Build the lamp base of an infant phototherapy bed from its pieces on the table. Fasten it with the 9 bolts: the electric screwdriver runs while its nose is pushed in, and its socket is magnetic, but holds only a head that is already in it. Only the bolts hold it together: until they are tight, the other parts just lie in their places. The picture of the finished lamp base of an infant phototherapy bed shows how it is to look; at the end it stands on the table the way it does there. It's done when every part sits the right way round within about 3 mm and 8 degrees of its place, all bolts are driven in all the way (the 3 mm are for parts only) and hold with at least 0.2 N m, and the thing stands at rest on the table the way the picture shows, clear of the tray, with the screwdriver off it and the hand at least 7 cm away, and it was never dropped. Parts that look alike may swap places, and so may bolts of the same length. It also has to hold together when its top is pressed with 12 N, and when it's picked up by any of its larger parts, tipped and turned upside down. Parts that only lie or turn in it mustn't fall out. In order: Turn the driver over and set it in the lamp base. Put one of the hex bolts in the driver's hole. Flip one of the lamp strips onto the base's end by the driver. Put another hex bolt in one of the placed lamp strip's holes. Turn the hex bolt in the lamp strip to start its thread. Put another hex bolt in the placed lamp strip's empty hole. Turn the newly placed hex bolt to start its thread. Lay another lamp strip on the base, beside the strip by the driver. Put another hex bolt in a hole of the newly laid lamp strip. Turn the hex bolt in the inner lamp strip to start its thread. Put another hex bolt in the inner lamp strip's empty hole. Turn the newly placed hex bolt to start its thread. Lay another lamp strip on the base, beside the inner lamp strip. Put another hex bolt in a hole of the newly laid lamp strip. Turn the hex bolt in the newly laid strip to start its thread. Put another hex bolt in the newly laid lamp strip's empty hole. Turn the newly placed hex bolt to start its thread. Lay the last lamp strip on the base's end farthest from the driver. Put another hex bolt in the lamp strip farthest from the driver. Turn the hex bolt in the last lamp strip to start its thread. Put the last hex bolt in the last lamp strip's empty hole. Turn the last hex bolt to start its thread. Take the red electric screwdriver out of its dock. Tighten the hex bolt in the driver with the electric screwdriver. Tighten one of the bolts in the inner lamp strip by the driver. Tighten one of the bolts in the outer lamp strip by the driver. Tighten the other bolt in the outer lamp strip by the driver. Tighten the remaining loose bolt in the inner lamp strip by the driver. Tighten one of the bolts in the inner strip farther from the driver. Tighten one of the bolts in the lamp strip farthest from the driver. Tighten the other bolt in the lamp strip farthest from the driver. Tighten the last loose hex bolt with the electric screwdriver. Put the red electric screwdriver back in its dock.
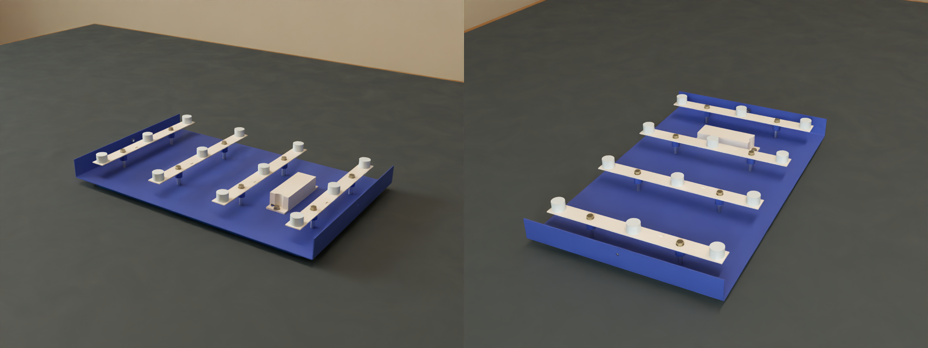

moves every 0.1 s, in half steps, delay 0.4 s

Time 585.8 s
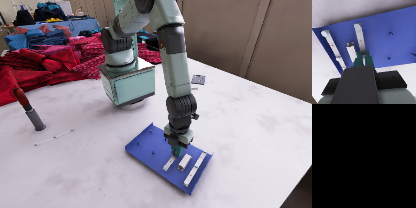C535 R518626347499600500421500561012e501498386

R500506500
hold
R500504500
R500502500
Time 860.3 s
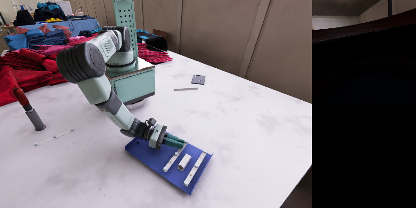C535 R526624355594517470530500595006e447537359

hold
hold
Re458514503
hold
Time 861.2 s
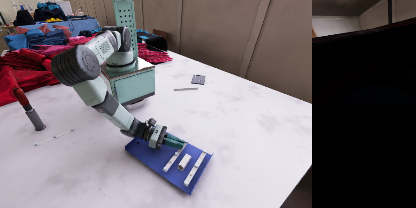C535 R525624355594517470531500595006e442539359

hold
hold
hold
hold
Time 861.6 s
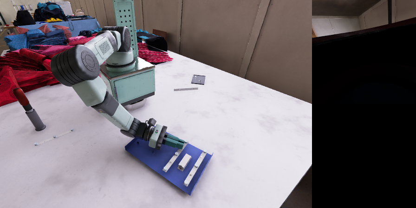C535 R526624355594517470530500595006e442539359

hold
hold
hold
hold
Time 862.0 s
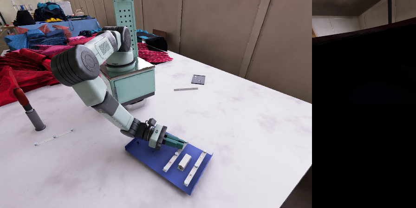C535 R526624355594517470530500595006e442539359

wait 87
R500502500
hold
R498504502
hold
R500504502
R502504502
hold
R500504500
hold
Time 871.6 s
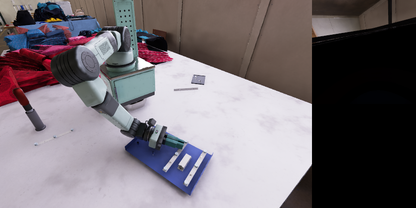C535 R526624355594517470531500595006e442539359

R500502498
R498502498
hold
R496504498500500500500
R496504500
hold
R496504502
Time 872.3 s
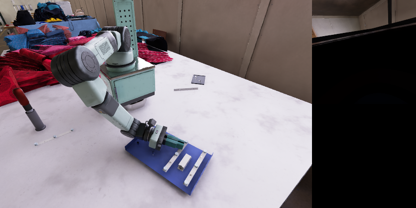C535 R526624355594517470530500595006e442539359

R498504502
hold
hold
R498504502502500502505
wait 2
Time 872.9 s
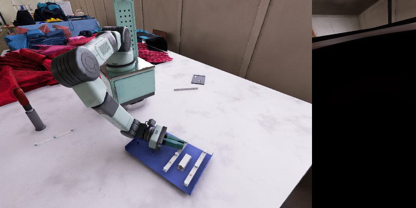C535 R526624355594516470530500595006e442540359

R500498500
R500494498
R500488498
R500484500
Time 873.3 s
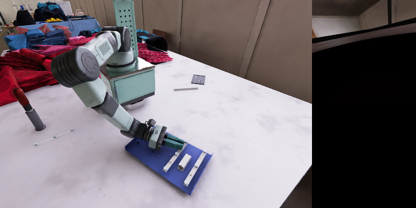C535 R525625356594517470530500595011e442540359

R500482500
R500484500
hold
hold
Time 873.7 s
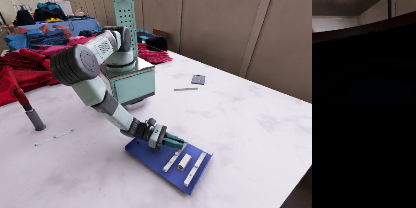C535 R525623355594517470530500595011e442539359

hold
hold
Re397550520
hold
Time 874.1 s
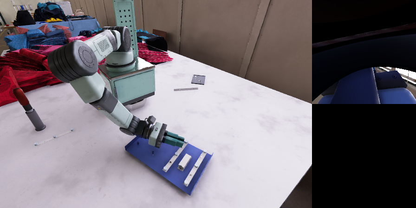C535 R525621355594517470530500595011e441536359

hold
hold
hold
hold
hold
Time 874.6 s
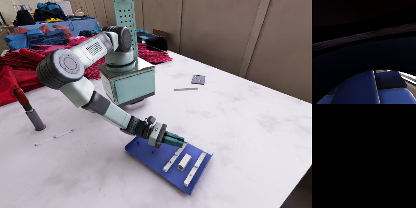C535 R526621355594517470530500595011e428542361

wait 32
R500498500498500502500
R500496500496500504500
R502494500491498511500
R502492500483496521500
R500488500472494532500
R498488500463492542500
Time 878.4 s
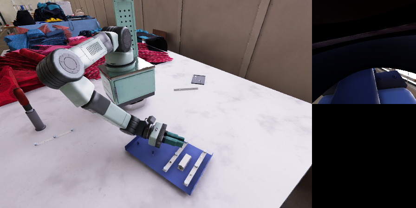C535 R525621355594517470530501595011e428541361

R500488498457488549500
R500490498455484551500e592400508
R500494498455482553500
R498494496456478555503
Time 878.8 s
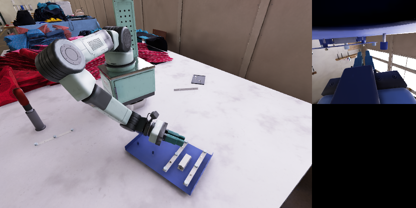C535 R525619355592526470527516595011e432534361

R498496496461476554500
R498496498463472554500
R498496500465470554500
R496496498467468554500
